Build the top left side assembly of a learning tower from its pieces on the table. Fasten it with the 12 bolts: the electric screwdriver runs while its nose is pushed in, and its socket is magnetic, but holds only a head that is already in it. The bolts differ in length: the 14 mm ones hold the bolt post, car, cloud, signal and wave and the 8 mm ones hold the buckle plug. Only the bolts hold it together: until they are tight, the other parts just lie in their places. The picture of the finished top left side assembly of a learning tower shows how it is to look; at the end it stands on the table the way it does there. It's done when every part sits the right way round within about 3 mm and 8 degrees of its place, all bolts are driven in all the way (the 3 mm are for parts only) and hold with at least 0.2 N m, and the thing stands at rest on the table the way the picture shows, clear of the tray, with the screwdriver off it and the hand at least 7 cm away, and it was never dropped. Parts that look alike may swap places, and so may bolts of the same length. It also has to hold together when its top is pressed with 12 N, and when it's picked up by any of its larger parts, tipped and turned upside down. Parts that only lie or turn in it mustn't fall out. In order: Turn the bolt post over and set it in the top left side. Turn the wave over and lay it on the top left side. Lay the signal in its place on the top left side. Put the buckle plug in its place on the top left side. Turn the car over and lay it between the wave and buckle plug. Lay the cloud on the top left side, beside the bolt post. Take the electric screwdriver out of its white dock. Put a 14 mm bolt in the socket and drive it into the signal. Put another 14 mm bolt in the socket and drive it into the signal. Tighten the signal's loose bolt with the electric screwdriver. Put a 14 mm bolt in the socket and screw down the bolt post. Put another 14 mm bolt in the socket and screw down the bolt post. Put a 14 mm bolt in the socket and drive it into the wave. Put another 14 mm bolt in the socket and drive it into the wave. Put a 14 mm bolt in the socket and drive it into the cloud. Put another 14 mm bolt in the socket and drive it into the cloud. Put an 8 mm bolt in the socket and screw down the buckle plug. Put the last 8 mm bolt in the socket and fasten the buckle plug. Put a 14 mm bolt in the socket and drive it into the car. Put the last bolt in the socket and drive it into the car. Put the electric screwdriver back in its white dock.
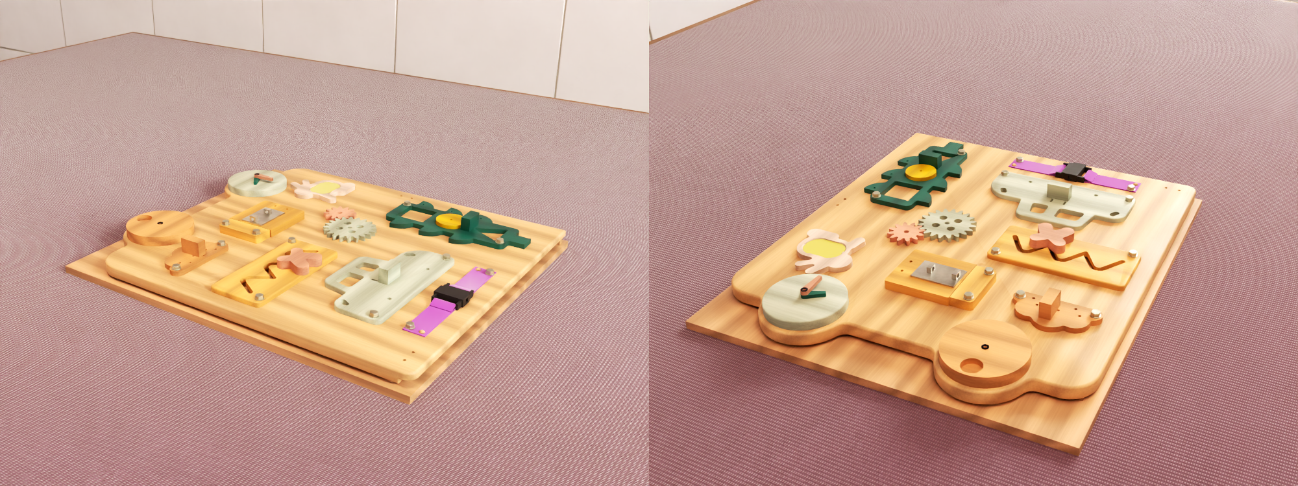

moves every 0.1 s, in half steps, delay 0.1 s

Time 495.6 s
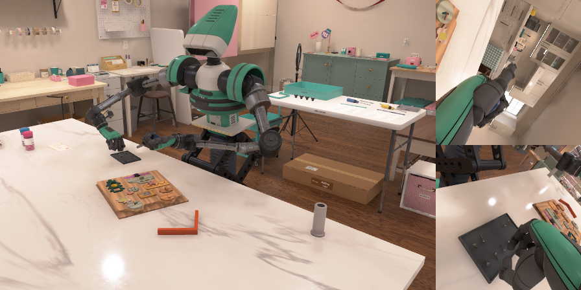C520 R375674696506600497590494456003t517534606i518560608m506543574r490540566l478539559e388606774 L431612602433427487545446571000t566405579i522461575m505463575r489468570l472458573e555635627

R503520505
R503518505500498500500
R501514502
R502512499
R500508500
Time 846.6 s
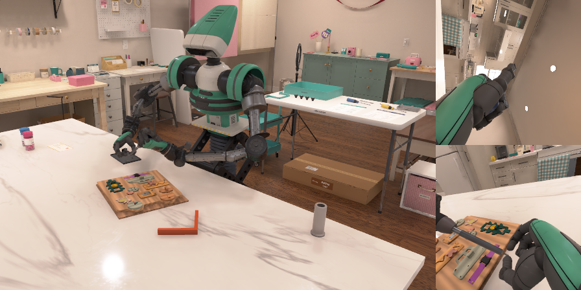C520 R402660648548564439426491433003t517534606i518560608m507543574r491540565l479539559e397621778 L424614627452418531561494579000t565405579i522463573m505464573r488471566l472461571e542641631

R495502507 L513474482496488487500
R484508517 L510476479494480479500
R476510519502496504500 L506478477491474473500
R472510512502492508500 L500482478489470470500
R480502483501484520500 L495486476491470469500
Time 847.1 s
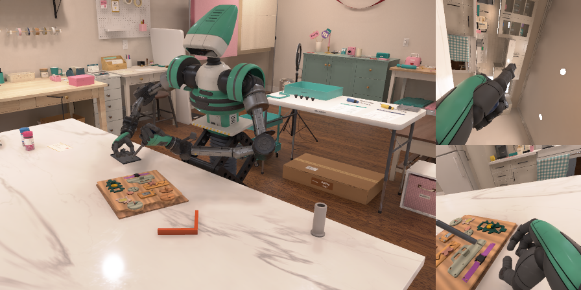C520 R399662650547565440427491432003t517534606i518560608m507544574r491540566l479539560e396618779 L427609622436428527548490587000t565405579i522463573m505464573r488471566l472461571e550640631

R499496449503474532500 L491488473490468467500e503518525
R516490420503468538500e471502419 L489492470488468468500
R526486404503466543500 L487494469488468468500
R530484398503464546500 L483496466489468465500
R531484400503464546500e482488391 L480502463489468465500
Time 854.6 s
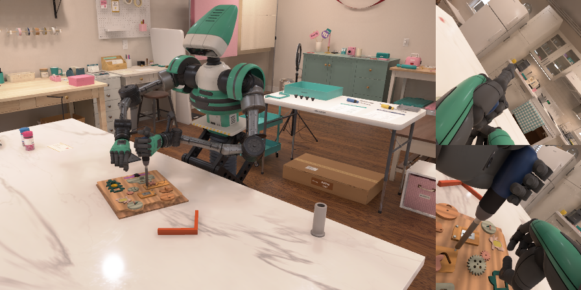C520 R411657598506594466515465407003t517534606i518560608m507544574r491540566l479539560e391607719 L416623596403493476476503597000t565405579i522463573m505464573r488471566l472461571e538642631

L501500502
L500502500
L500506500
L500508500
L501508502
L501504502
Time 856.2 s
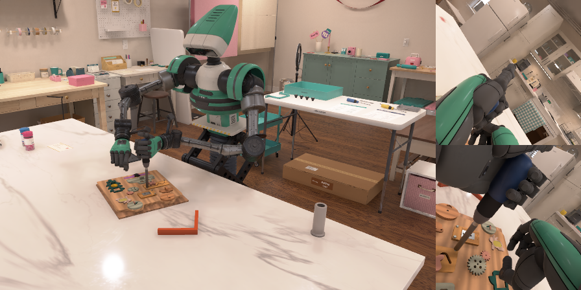C520 R411657598506594466515465407003t517534606i518560608m507544574r491540566l479539560e391607719 L416625596403494476476503597000t565405579i522463573m505464573r488471566l472461571e538642632

L499510498
L499512498
hold
hold
hold
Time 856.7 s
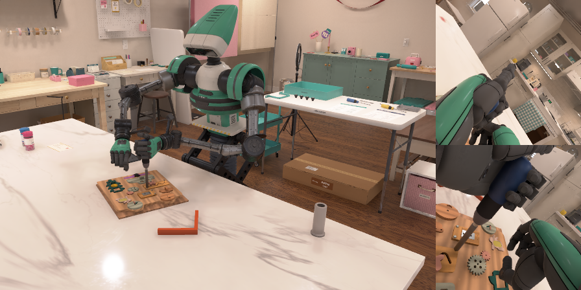C520 R411657598506594466515465407003t517534606i518560608m507544574r491540566l479539560e391607719 L416626596403494476476503597000t565405579i522463573m505464573r489471566l472461571e538642632

hold
hold
hold
L500510500e500522531
hold
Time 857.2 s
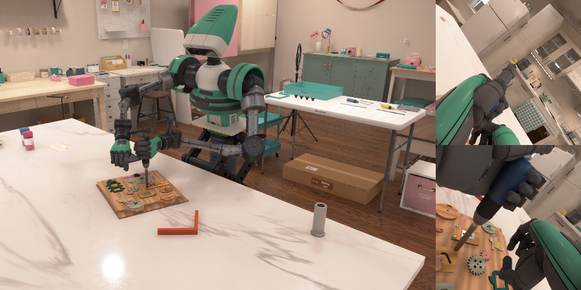C520 R411657598506594466515465407003t517534606i518560608m507544574r491540566l479539560e391607719 L415626596403494476476503597000t565405579i522463573m505464573r489471566l472461571e538642632

L500512500
hold
hold
L502512499
hold
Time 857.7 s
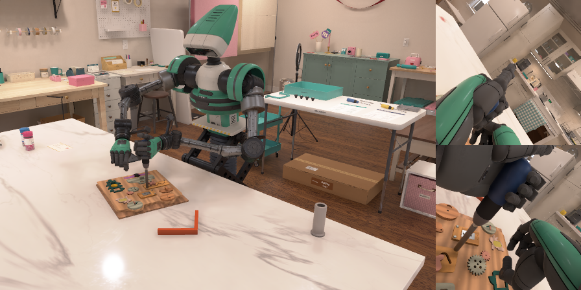C520 R411657598506594466515465407003t517534606i518560608m507544574r491540566l479539560e391607719 L415626596403494476476503597000t565405579i522463573m505464573r489471566l472461571e538645636

hold
hold
hold
hold
L501512497
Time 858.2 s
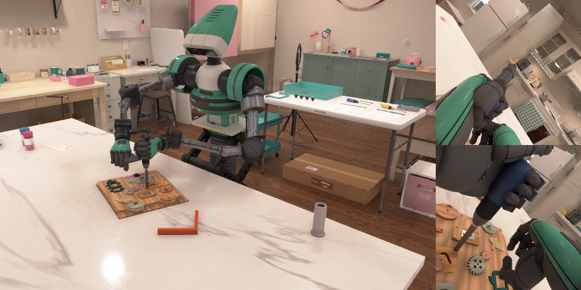C520 R411657598506594466515465407003t517534606i518560608m507544574r491540566l479539560e391607719 L415626596403494476476503597000t565405579i522463573m505464573r489471566l472461571e538645636

hold
hold
L500512500
hold
hold
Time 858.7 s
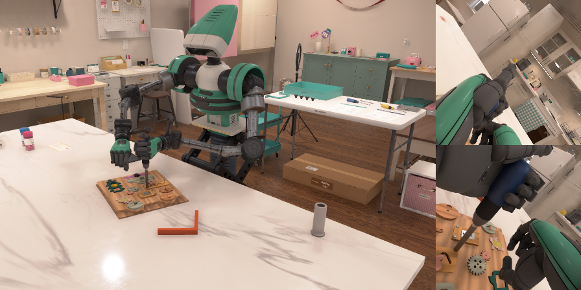C520 R411657598506594466515465407003t517534606i518560608m507544574r491540566l479539560e391607719 L415627596403494476476503597000t565405579i522463573m505464573r489471566l472461571e538645636

hold
L501512497
hold
L502512499
hold
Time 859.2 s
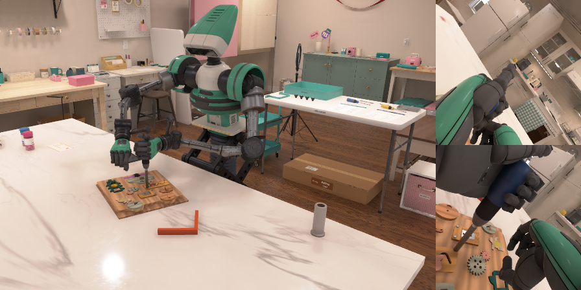C520 R411657598506594466515465407003t517534606i518560608m507544574r491540566l479539560e391607719 L415627596403495476476503597000t565405579i522463573m505464573r489471566l472461571e538645636

hold
hold
hold
hold
L499512498
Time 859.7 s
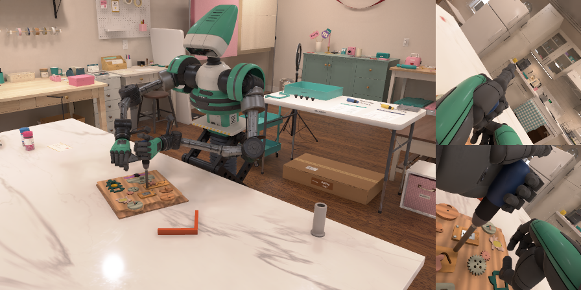C520 R411657598506594466515465407003t517534606i518560608m507544574r491540566l479539560e391607719 L415627596403494476476503597000t565405579i522463573m505464573r489471566l472461571e538645636

hold
L502512499
L502512499
hold
hold
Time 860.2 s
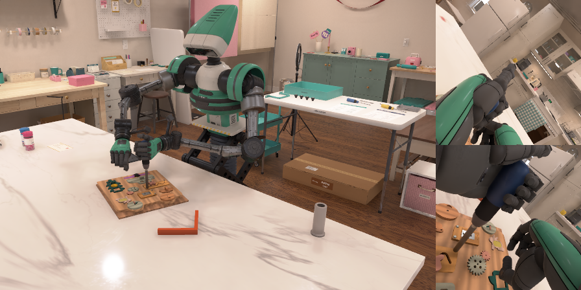C520 R411657598506594466515465407003t517534606i518560608m507544574r491540566l479539560e391607719 L415627596403494476476503597000t565405579i522463573m505464573r489471566l472461571e538645636

hold
hold
hold
L502512499
hold
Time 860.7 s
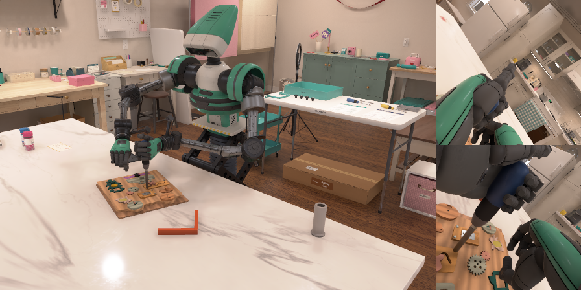C520 R411657598506594466515465407003t517534606i518560608m507544574r491540566l479539560e391607719 L415627596403494476476503597000t565405579i522463573m505464573r489471566l472461571e538645636

hold
L499512498
hold
Ll500500497
hold
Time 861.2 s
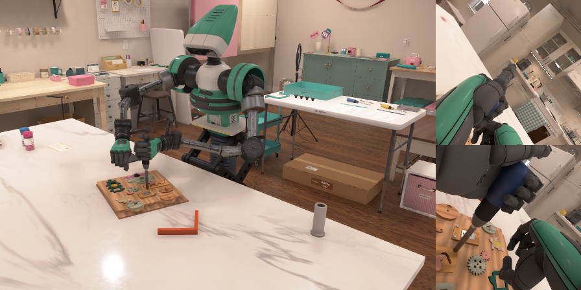C520 R411657598506594466515465407003t517534606i518560608m507544574r491540566l479539560e391607719 L415627596403495476476503597000t566405579i522463573m505464573r489471566l472461571e538645636

hold
hold
hold
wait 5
L502508499499498503500
L504502498499494503500
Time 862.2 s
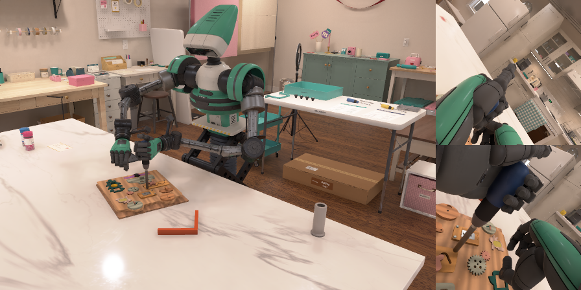C520 R411657598506594466515465407003t517534606i518560608m507544574r491540566l479539560e391607719 L415627596403495476476503597000t566405579i522463573m505464573r489471566l472462571e538645636

L503494496499492503500
L503490496
L504488498
L502484499498498501500
hold
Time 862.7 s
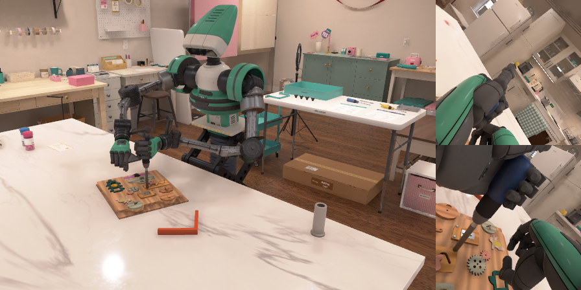C520 R411657598506594466515465407003t517534606i518560608m507544574r491540566l479539560e391607719 L416625595404493472472503596000t565405579i522463573m505464573r488471566l472462571e536646637

hold
L501498502
L501498502502500499500
hold
hold
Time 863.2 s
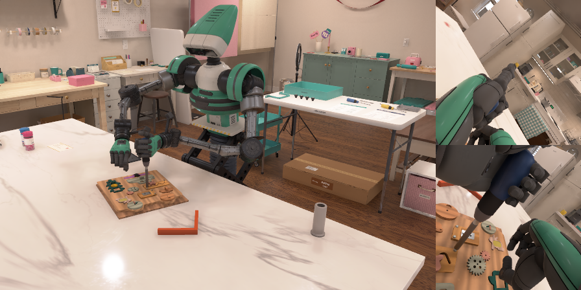C520 R411657598506594466515465407003t517534606i518560608m507544574r491540566l479539560e391607719 L416624595404493471471503596000t565405579i522463573m505464573r488471566l472462571e536645637

L500498500
L500488500
L500476500
L501470502
L501474502
L501484502
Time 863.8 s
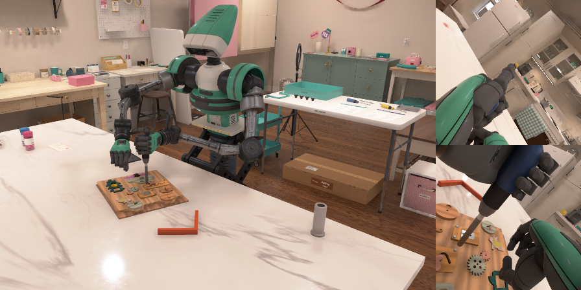C520 R411657598506594466515465407003t517534606i518560608m507544574r491540566l479539560e391607719 L416620595404493471471503596000t565405579i522463573m505464573r488471566l472462571e535645636

hold
L500498500
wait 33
L501498502500500500500
L503496501502502504500
L507492501505504511500e512496492
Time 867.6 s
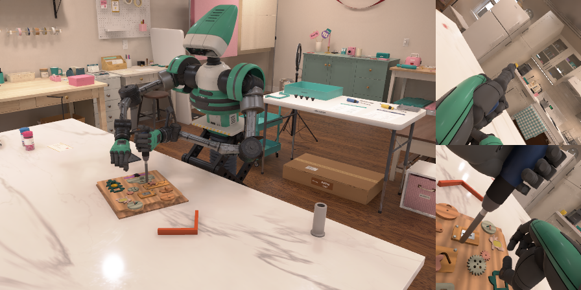C520 R411657598506594466515465407003t517534606i518560608m507544574r491540566l479539560e391607719 L416618595404493471471503596000t565405579i522463573m505464573r488471566l472462571e535645636

L513488500510508520500e519492488
L517486503512512528500e525492488
L518486505516514532500e527492491
L521488505520516537500e528492493
L521486507523520542500e529492495
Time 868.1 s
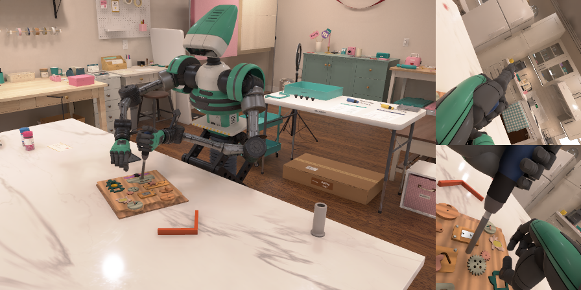C520 R411657598506594466515465407003t517534606i518560608m507544574r491540566l479539560e391607719 L419615596406475478480489597000t565405579i522463573m505464573r488471566l472462571e540643634

L522490509526522543500e529494495
L521492507528524542500e527494496
L520494508529526541500e526494498
L518494509532526538500e524494499
L519498511532526533500e523494497
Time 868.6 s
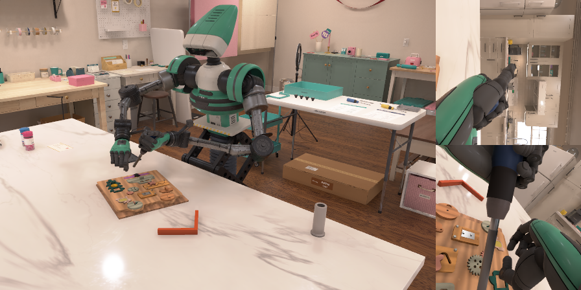C520 R411657598506594466515465407003t517534606i518560608m507544574r491540566l479539560e391607719 L426611598419444486510463592000t565405579i522464573m505464573r488471566l472462571e547642633

Re497494499 L516502510528524529500e522492496
L513502509525522523500e521492496
L510502506522520518500e516492496
L507502505516516514500
L506500504511510508500e510494497
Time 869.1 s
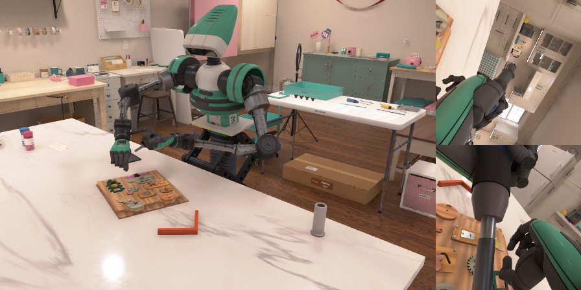C520 R411657598506594466515465407003t517534606i518560608m507544574r491540566l479539560e391606719 L430612600432428486540448575000t565405579i522464573m505464573r488471565l472462571e553640632

hold
hold
hold
hold
L500498500501500502500
hold
